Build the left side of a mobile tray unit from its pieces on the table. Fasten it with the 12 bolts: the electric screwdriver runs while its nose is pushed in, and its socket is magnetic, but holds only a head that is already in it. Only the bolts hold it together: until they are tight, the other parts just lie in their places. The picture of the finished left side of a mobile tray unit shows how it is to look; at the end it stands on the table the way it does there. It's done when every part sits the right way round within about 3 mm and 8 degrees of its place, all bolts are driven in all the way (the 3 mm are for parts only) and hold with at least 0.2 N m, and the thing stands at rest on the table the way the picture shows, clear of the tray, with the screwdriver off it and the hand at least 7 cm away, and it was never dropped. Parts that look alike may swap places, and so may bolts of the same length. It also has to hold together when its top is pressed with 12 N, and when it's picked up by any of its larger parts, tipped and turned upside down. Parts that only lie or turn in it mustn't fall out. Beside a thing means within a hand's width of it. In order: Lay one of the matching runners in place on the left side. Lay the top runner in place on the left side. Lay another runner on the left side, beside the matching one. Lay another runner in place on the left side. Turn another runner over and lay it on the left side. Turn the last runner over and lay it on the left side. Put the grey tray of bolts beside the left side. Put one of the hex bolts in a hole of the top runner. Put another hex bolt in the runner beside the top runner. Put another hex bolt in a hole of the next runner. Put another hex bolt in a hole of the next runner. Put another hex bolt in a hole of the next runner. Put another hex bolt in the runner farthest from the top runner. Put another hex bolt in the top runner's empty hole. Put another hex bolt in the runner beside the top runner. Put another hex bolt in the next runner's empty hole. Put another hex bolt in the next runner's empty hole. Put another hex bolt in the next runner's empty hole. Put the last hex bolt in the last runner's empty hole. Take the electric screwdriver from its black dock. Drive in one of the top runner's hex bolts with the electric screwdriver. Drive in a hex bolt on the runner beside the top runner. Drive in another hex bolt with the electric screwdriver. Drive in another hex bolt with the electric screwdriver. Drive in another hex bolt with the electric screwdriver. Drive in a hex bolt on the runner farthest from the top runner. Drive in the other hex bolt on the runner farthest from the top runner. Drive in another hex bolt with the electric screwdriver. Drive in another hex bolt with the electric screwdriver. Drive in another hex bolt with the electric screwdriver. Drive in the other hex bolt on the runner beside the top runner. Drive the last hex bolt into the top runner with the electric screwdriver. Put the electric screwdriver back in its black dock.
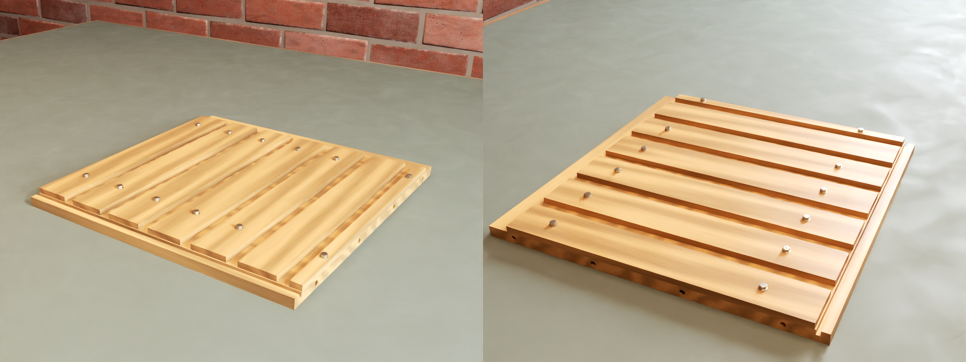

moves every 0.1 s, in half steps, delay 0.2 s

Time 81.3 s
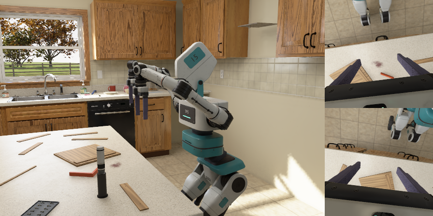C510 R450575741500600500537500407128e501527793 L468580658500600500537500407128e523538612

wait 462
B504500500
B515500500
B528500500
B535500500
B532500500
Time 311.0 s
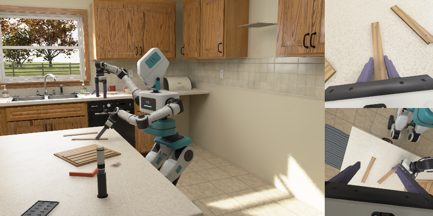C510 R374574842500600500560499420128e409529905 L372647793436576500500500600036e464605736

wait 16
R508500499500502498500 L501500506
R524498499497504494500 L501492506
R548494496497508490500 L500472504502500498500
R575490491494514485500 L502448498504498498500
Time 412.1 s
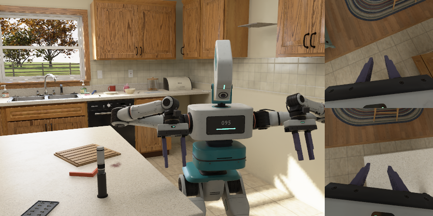C510 R505607528505590456401501490062e444571601 L653609549504591458401500488039e709572618

R403484465494504501500
R404488467494504501500
R404492471494504503503
R402498475494504503500
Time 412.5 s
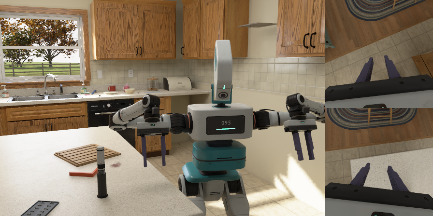C510 R483603520505588453400501492062e441577608 L653609549504591458401500488039e709572618

R399502478494506501529
R397506482492506501500
R398510488492506501540
R398514490492506501540
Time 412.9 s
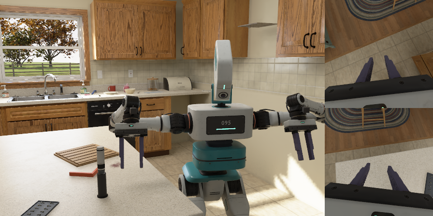C510 R461603515503586449400501496065e439581613 L653609549504591458401500488039e709572618

R400516490492506501522
R400518492492506501500
R398518492494506503500
R398518492494506503500e500510500
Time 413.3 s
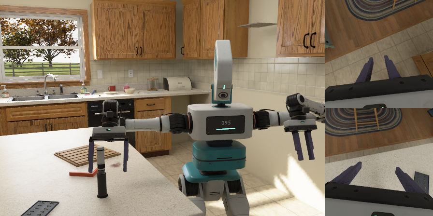C510 R438606513501583445400501499120e439584618 L653609549504591458401500488039e709572618

R398518492492506501500
R398516492492506501500
R400516492492506501500
R402520491492508501500
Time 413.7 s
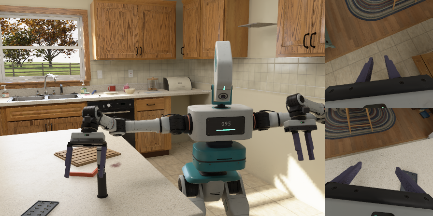C510 R415611511498580440400500503120e439585617 L653609549505591458401500488039e708572618

R403526497492508501500e504484481
R408534505492506503500
R415544514492506503500
R426556525492508501500
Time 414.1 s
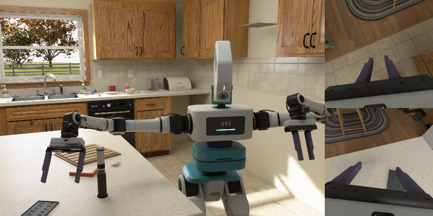C510 R393616511495577436400501508120e439582612 L653609549505591458401500488039e709572618

R435564532492508501500
R444568535492506501500
R455566531494504501500
R471560524496504500500
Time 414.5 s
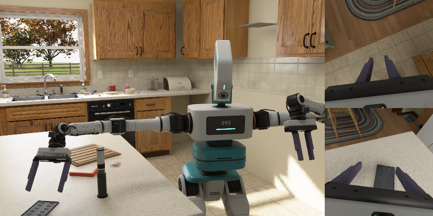C510 R377629517491573432401500513120e439584612 L653609549505591458401500488039e709572618

R483550512
R491536505
R498522500
R500512500
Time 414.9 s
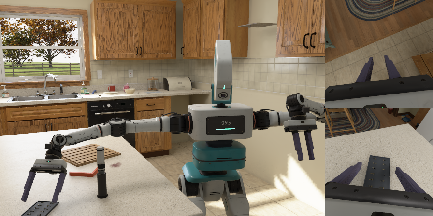C510 R371641521490571430401500515120e440585610 L653609549505591458401500488039e709572618

hold
hold
hold
hold
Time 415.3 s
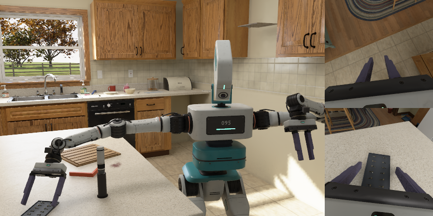C510 R371643521490571430401500515120e440585610 L653609549505591458401500488039e709572618

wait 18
R502502500
R502504498
R502508498498500500500
R502512498
R500514500
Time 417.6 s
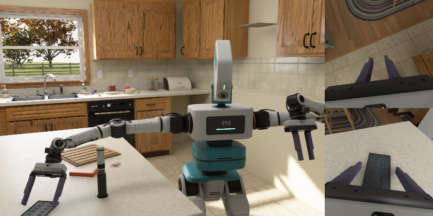C510 R371643521490571430401500515120e440585610 L653609549505591458401500488039e709572618

R500514500
R500510500
R500508500
hold
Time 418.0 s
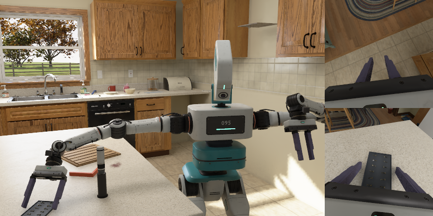C510 R371646521490570430401500515120e440586609 L653609549505591458401500488039e709572618

R500502500
R502502500500500500460
R502502500500500500460
R500500500500500500460
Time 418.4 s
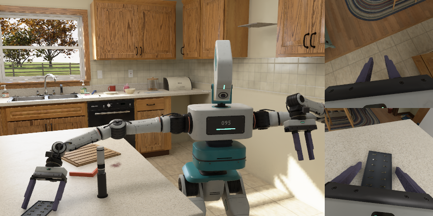C510 R371647521489570430401500515120e440586609 L653609549505591458401500488039e709572618

hold
R500500500500500500460
R500500500500500500490
R500500500500500500490
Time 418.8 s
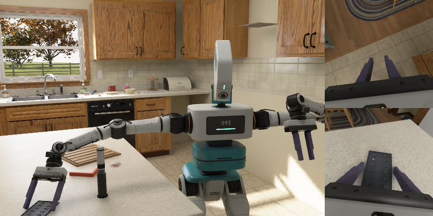C510 R372647521489570430401500515096e440586609 L653609549505591458401500488039e709572618

R500500500500500500490
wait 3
R500500498
hold
hold
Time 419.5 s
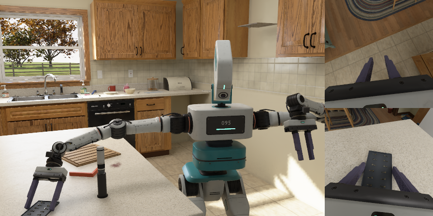C510 R372647521489571430401500515096e440586609 L653609549505591458401500488039e709572618

hold
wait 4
R500498498
R500494498
R500484498
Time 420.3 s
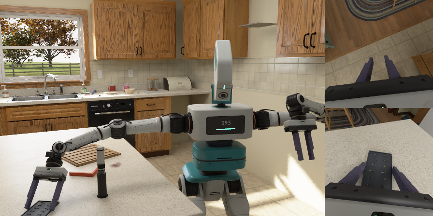C510 R372647521489571430401500515096e440586609 L653609549505591458401500488039e709572618

R498472498
R500458496
R501446494
R503440488496502500500
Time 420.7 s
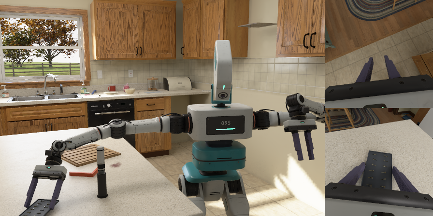C510 R372643521489571431401500515096e440585610 L653609549505591458401500488039e709572618

R504438479496506500500
R505438471498506500500
R510438467498506500500
R516442462496510500500
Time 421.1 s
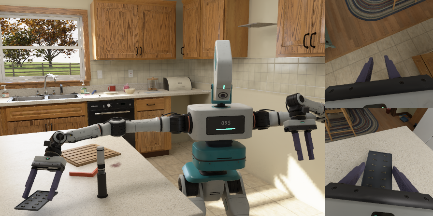C510 R372631517487572431402500518096e440583609 L653609549505591458401500488039e709572618

R521446459496512500500
R531452458496512500500
R540458461498512500500
R547466468498512500500
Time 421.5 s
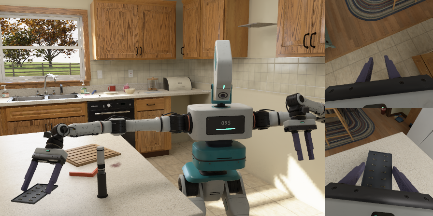C510 R377621508481571433404500527096e440582608 L653609549505591458401500488039e709572618

R555472473496512500500
R564478480496514500500
R571484484498514498500
R575488487498512498500
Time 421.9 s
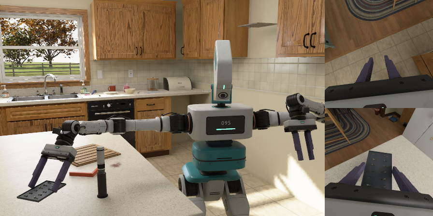C510 R388616501473571435408500538096e440582611 L653609549505591458401500488039e709572618

R573488489498512500500
R573490491498512500500
R575492491498512498500
R574496493498512498500
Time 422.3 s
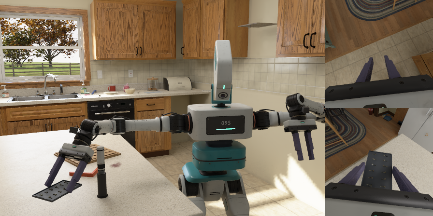C510 R404615499466571438412500548096e439583613 L653609549505591458401500488039e709572618

R574498497500512500500
R575500501500512500500
R573504506498510500500
R570508510498508500500
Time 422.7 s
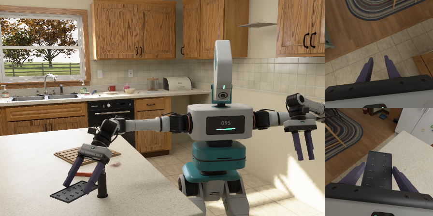C510 R421616498460571442418500557096e440582610 L653609549505591458401500488039e709572618

R570512514500508498500
R570514516500508498500
R571516518500508500500e504490483
R569518518500506500500
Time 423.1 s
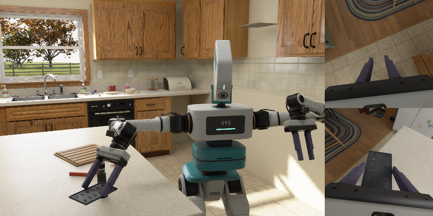C510 R436620500457571445422500562096e440582608 L653609549505591458401500488039e709572618

R567520518498506500500
R559520519500506500500
R550514518500504500500e508492479
R542508515500504500500 Le500506498
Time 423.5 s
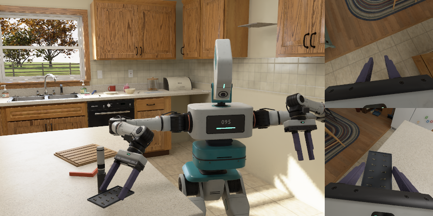C510 R451625504453571447425500566096e442581603 L653609549505591458401500488039e709571618

R534506514e508494483
R527504509498502502500 Le498506498
R519496506e505492489
R511500507 Le500504500
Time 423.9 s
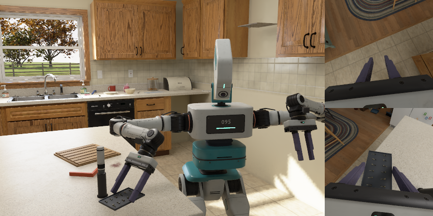C510 R458628507452571448427500568096e443581599 L653609549505591458401500488039e709571618

R504492502e502490498
Le500506498
R502490500498500500500e502492498
Le498506498
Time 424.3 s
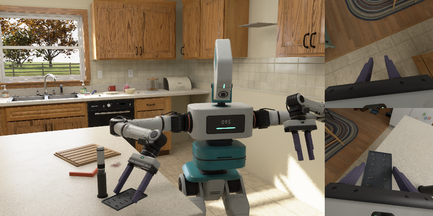C510 R460628507452571448427500568096e443580599 L653609549505591458401500488039e709571618

Re502494498
Le500504500
Re502492498
Re502494498
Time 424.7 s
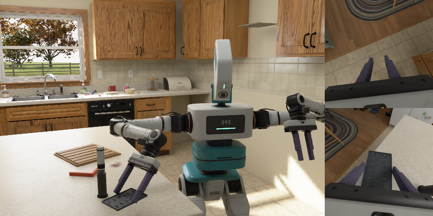C510 R460628507452571448427501569096e443580599 L653609549505591458401500488039e709571618

hold
hold
hold
B500500502
R509494493e505490489 L507500507500498500500 B500500513
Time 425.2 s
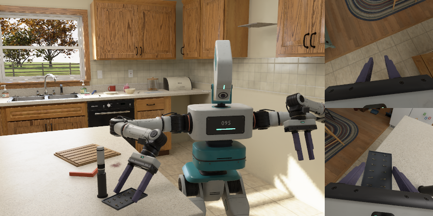C510 R460628507452571449427500569096e443580599 L653609549505591458401500488039e709572618

R531494476500494502500 L522500520500494500500 B500500531
R560492461498488502500 L538500532500490500500 B500500547
R570492460498488502500 L541500538500488500500 B500500556
R557492469498490500500 L530500533500490500500 B500500557
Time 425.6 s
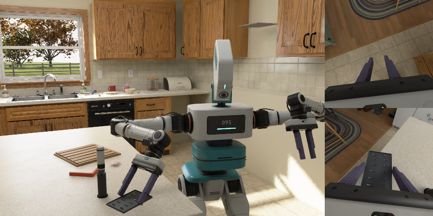C510 R473629497457571445421500561096e451578582 L662609557509591459402500479039e712573635

R529494489 L514500518 B500500551
R493494505498500500500 L496500498500500500500 B500500537
R456494519498506500500 L481500476500506500500 B500500519
R429496528498512500500 L471498459500512500500 B498500505
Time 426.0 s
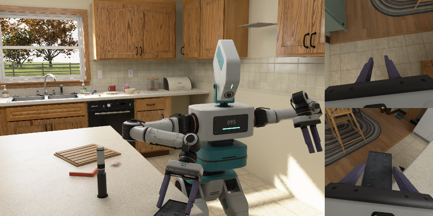C510 R510628478470571436409500542096e466578560 L680609579517591462409500458039e712574661

R427496531500512500500 L471498459500512500500 B493500499
R448494524500510500500 L479500472500508500500 B486500499
R476490515 L490500487 B478500500
L498498496 B471500500
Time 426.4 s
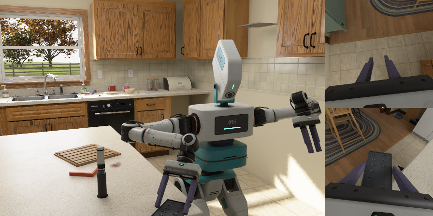C510 R499629484467572439412500547096e459580570 L675609575515591461407500463039e710572656

R496492504 L498498500498502500500 B465500500
B459500500
B453500501
R502494504 B448500501
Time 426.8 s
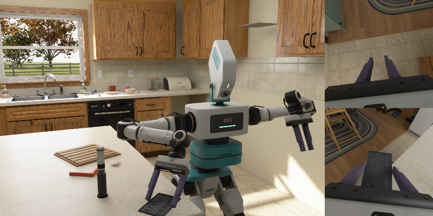C510 R492628498466571439413500549096e452580585 L669609586514591461406500465039e705572669

B444500500
B440500500
B437500500
B434500500
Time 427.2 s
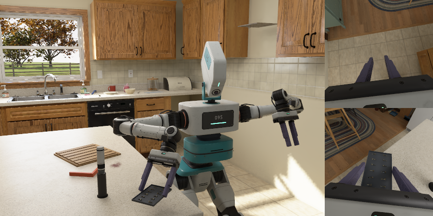C510 R483629520466571439413500549096e444580608 L660609608514591461407499465039e696572693

B432500500
B430500500
B430500500
B430500500
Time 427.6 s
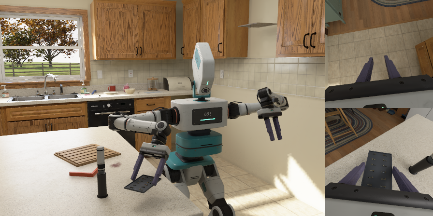C510 R473628548466571439413500549096e433580637 L650609636514591461407499464039e685572721

B431500500
B433500500
B436500500
B439500500
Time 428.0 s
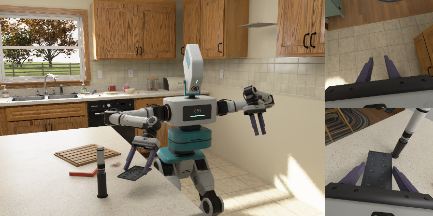C510 R461628578466571439413500549096e422580666 L638609666515591460407499464039e674572750

B442500500
B446500500
B451500500
B457500500
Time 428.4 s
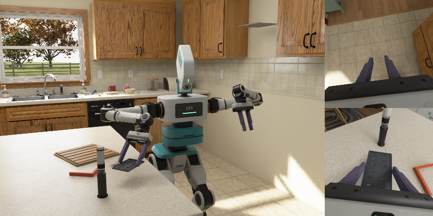C510 R452628603466571439413500549096e412580690 L629609691515591460407499464039e664572774

B463500500
B469500500
B476500500
B483500500
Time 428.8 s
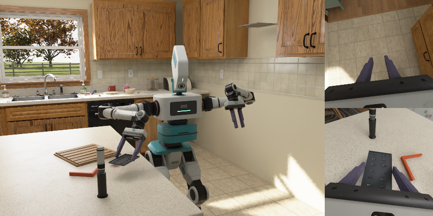C510 R445628620466571439413500548096e406580706 L622609708515591460407499464039e658572790

B489500500
hold
R496494502 L500500498 B500500495
R487494506498504502500 L495502491500502500500 B501500486
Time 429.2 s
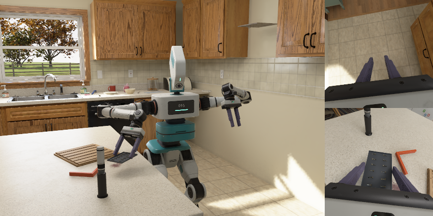C510 R442628626466571439413500549096e404580711 L619609715515591460407499464039e656572795

R470494516498506500500 L486500484500504500500 B500500476
R460496523498506500500 L479498478500506500500 B499500467
R457496525498508500500 L477498477500508500500 B499500459
R461494527500508500500 L477500477500508500500 B500500452
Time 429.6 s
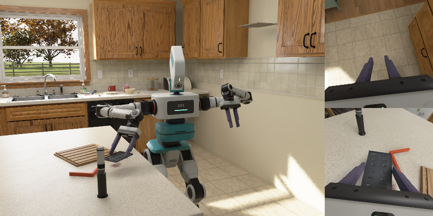C510 R429628633461571442417500556096e396581723 L613609706511591460404499471039e656571781

R465494528500508500500 L479500478500508500500 B500500444
R469494526498508502500 L478500482500508500500 B500500438
R471494528498506502500 L478500486498506500500 B500500433
R479494525500506500500 L482500488498504500500 B500500428
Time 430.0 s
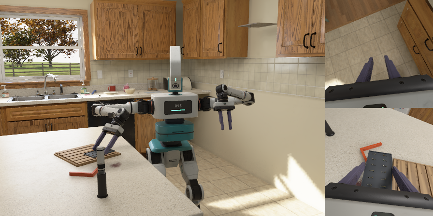C510 R398628656449571452431500572096e385583752 L593609688502591459400500493039e650570752

R482494522 L485500492500504500500 B500500425
R486494520498504502500 L487500493500504500500 B500500423
R492494515 L489498495 B500500421
R497494510500502502500e501510506 L494498499498502500500 B500500421
